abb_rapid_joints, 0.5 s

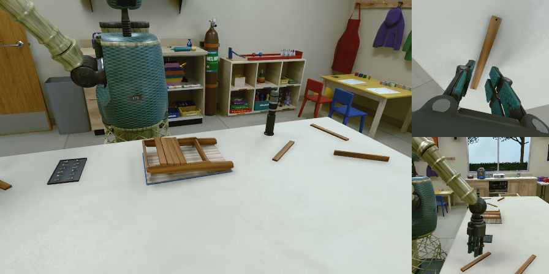R joints 158 29 -14 115 -40 -45 -41, 582 -519 70, -8 -9 -99, 73 -68 0, 34. Torso joints 455. Base. Camera 1459 -47 517, -85 29 -45, 31 95 2
MoveAbsJ [158.4,28.9,-14.5,114.9,-39.6,-44.6,-41.1], vmax, fine, tool0;
g_MoveTo 33.6;
Set_torso [455.0];
Set_base [0.0,0.0,0.0];

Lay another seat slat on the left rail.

MoveAbsJ [160.4,34.6,-17.4,116.5,-40.7,-39.2,-43.9], vmax, fine, tool0;
